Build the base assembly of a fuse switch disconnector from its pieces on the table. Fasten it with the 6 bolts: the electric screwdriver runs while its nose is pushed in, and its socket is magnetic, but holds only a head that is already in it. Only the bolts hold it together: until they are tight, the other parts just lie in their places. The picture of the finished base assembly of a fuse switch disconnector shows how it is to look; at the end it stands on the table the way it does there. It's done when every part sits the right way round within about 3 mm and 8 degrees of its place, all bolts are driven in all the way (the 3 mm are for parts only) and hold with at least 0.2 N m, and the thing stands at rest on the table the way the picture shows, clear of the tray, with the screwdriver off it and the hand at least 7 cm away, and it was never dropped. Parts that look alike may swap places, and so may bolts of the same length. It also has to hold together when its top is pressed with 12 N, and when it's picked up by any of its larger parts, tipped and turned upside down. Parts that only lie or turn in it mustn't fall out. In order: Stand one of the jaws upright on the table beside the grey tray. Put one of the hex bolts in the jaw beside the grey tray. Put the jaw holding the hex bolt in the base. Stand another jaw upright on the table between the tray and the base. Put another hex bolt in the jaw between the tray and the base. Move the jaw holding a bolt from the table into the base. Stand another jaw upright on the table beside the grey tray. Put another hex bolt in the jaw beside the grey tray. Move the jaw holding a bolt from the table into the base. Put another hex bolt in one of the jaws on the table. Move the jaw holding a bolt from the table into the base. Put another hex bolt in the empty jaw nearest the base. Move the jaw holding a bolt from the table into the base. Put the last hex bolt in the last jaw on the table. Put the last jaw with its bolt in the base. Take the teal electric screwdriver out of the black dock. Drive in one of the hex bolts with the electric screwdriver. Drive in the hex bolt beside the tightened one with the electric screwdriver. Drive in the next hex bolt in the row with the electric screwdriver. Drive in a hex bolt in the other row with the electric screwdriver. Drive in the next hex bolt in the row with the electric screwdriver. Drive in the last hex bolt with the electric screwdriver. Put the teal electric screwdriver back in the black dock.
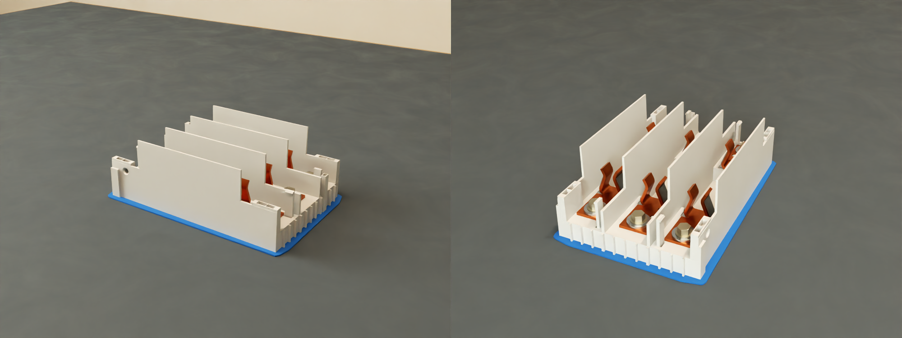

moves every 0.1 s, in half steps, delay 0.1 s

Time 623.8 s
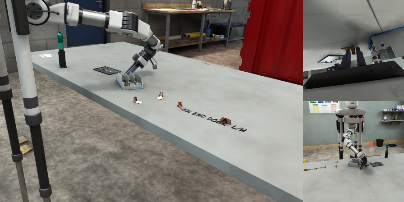C523 R469612610431570482523497403017e475536545

R504470508502500500500
R497460512504502500500
R471462526504504498500
R444470537504508498500
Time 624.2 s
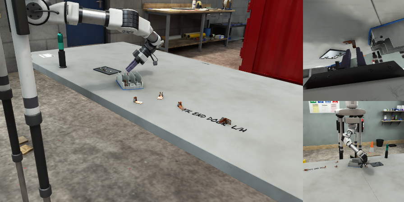C523 R468605613432571484522499402017e476531544

R422486548502510496500
R417498552502514496500
R422514548502512496500
R436526535502510498500
